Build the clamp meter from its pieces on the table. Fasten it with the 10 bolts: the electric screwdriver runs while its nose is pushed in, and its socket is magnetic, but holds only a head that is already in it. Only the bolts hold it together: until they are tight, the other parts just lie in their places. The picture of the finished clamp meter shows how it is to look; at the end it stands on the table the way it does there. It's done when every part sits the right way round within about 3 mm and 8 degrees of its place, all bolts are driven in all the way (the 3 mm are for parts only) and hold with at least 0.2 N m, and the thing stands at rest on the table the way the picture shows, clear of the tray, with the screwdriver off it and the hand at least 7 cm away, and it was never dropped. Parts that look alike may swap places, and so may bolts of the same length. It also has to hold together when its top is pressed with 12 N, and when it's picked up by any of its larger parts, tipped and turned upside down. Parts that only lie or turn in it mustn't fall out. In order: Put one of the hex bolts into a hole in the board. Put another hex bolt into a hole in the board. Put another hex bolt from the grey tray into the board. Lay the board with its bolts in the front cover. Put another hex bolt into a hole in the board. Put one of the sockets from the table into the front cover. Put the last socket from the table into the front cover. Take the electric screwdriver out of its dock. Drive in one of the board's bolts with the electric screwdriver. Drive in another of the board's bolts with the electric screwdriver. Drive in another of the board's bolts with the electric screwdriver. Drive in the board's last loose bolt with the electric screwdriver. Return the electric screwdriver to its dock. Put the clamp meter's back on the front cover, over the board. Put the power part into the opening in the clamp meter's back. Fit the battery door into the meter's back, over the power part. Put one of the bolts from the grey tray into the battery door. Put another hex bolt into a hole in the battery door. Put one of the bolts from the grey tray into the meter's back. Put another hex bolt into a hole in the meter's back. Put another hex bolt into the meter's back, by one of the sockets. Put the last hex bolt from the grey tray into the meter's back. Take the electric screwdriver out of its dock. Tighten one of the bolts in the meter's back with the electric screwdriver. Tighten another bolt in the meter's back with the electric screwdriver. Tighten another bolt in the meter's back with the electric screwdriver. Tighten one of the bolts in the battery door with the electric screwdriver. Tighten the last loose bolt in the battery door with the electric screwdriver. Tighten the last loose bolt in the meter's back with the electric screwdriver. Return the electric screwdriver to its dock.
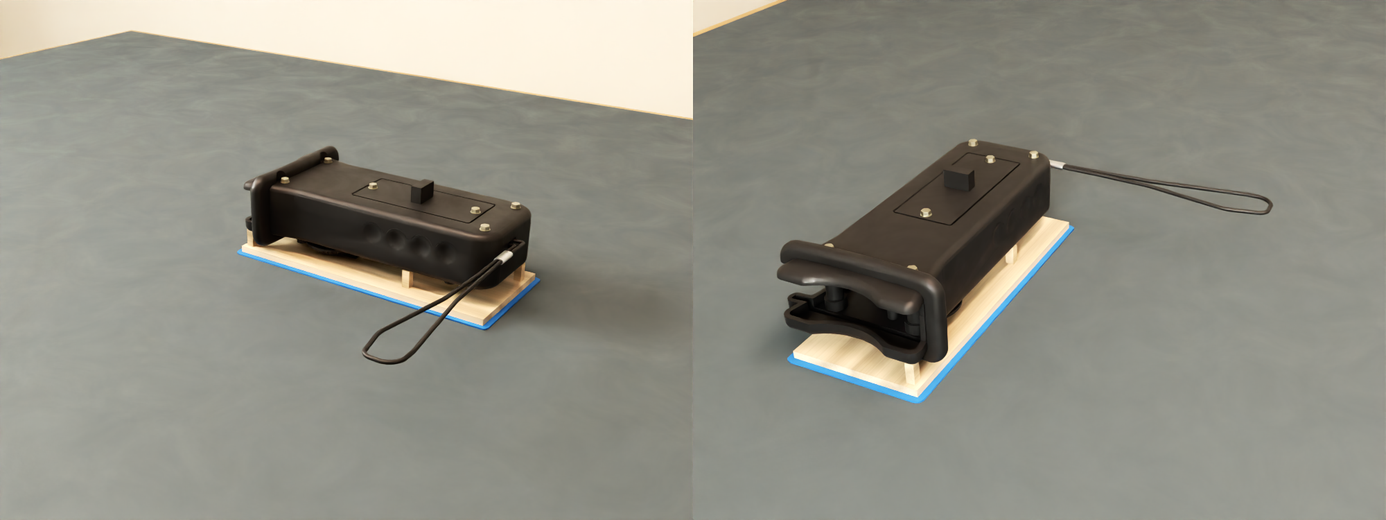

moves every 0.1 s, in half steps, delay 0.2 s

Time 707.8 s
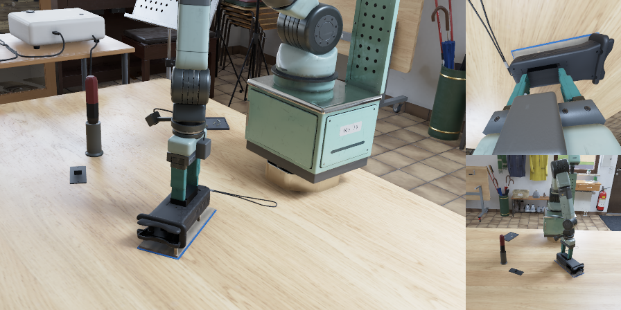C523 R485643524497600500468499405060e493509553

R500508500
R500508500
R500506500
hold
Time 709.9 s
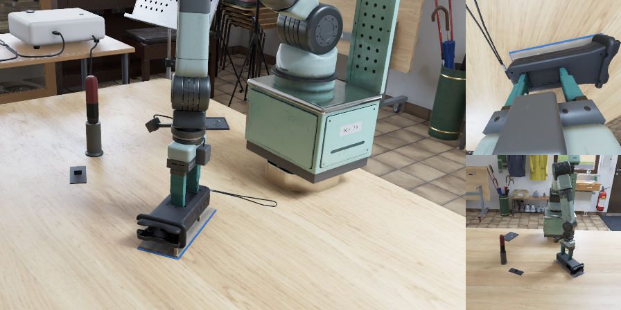C523 R485646524497600500468499405065e493511551

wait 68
R500496500
R500492500
R500490500
R500488500500502500500
R496484502500504500500
R492480506500510500496
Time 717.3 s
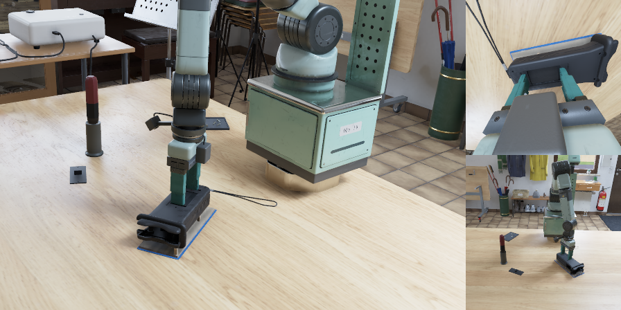C523 R485644524497600500468499405065e493509552

R481476511500520500500
R471472514500528500487
R460468517500538500500
R454468520500546500485
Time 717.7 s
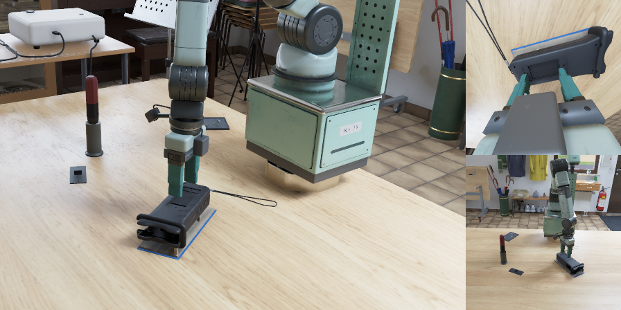C523 R482639526497600501458499409054e492506558

R450470524499552498500
R448474530499556498490
R444480531500560500500
R441486533500562500500
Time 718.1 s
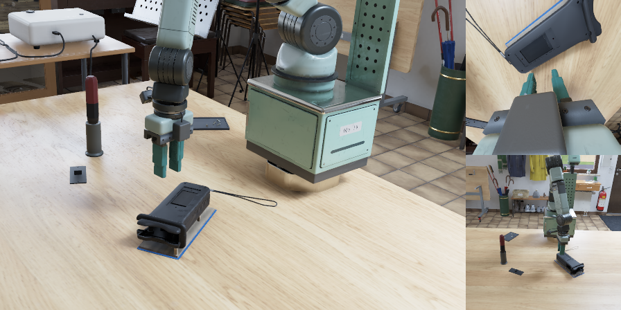C523 R471632531498600501425499434025e490503567

R435490536500564500500
R434494538500564500500
R434498543500566500500
R434500543500568500503
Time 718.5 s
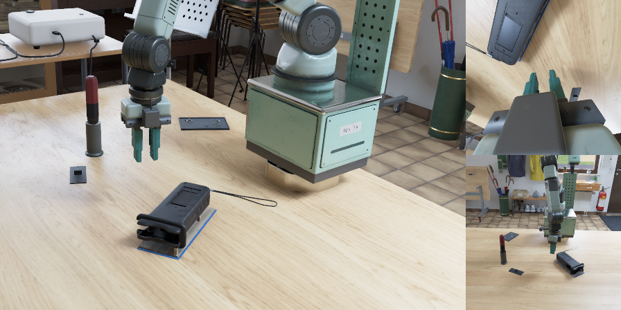C523 R459630538499600502405499470025e488503572

R436502542500568500500
R436504542500566500500
R437506544498564501496
R437508548498566501500
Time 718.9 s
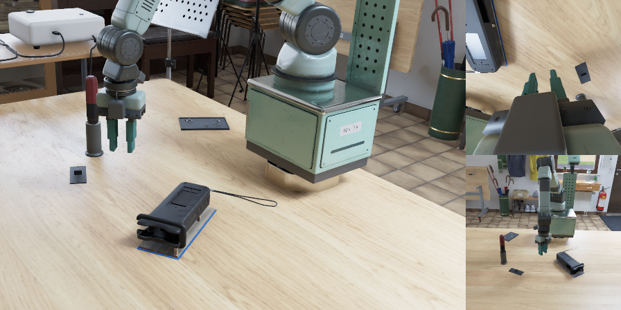C523 R445630547500600502402500520028e484506575

R438518550500568500500
R439528549500566500500
R438542552501566502500
R440552551501562502500
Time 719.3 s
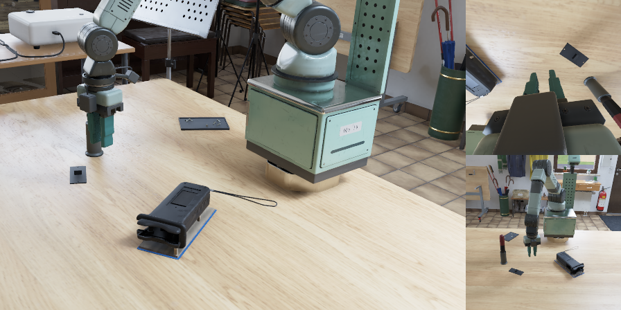C523 R432633558501600501424500565024e478512578

R448558543500554500500
R456560537500546500500
R466556530501536502500
R477542522499524503500
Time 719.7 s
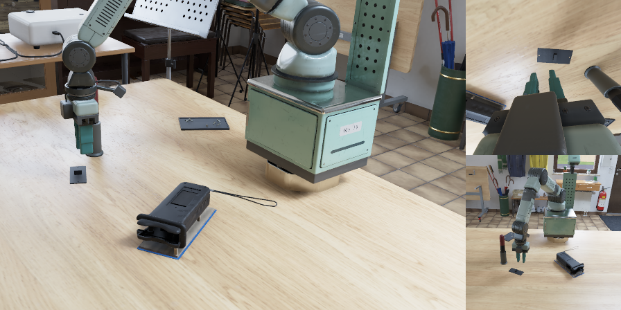C523 R418646569502600501463500593024e470526579

R488528512499514503500
R496514506500506500500
hold
hold
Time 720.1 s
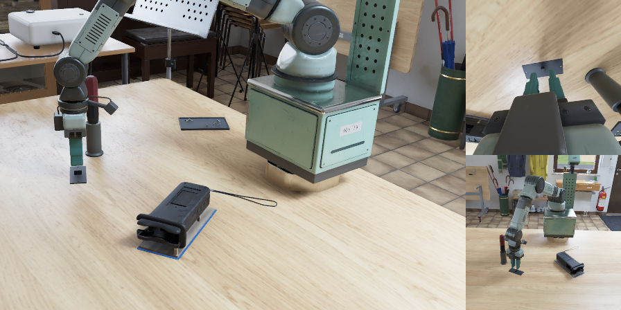C523 R415653572501600501475500597024e467532580

hold
hold
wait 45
R500506500
R500520500
